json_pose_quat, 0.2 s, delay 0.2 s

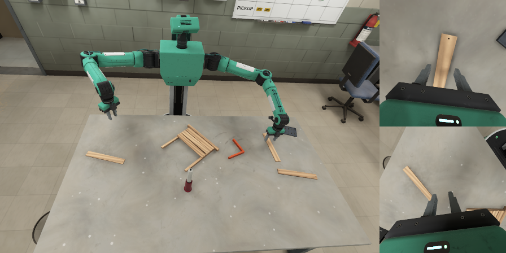R 560 -441 253, -1 0 -100, -78 63 0, 29. L 585 655 35, 0 0 -100, -4 100 0, 60. Base. Camera 1467 -101 1127, -68 11 -73, 8 99 8
{"right": {"position": [0.560, -0.441, 0.253], "rotation": [0.002, 0.431, -0.902, -0.001], "gripper": 0.029}, "left": {"position": [0.585, 0.655, 0.035], "rotation": [0.002, 0.020, -1.000, 0.001], "gripper": 0.060}, "base": [0.000, 0.000, 0.000]}

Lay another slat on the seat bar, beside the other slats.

{"right": {"position": [0.559, -0.442, 0.253], "rotation": [0.002, 0.431, -0.902, -0.002]}, "left": {"position": [0.585, 0.655, 0.032]}}
